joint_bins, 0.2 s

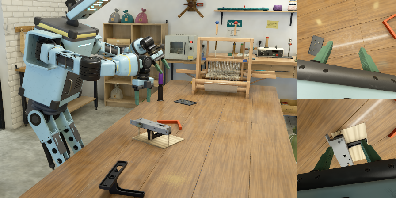R joints 96 29 -82 89 -100 92 -89, 524 -138 189, 0 1 -100, 54 84 1, 70. L joints 67 60 -37 115 -126 85 10, 540 350 282, 57 0 -82, -41 -86 -29, 67. Torso joints 470. Base. Camera 960 -1817 637, -23 94 -24, 97 24 1

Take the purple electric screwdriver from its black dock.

134 113 130 132 132 138 157 162 128 128 128 128 128 128 128 155 128 128 128 128
